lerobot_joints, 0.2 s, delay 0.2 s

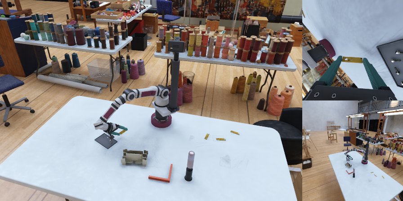R joints -8 69 58 -49 124 73, 356 29 61, -70 -20 -68, 70 -35 -62, 67. Camera 774 1251 1174, -40 -73 -55, -88 48 0
{"j1.pos": -8.3, "j2.pos": 68.8, "j3.pos": 57.8, "j4.pos": -48.8, "j5.pos": 124.5, "j6.pos": 72.5, "grip.pos": 84}

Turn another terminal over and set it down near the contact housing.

{"j1.pos": -8.9, "j2.pos": 75.9, "j3.pos": 46.5, "j4.pos": -42.3, "j5.pos": 136.8, "j6.pos": 115.2, "grip.pos": 74}
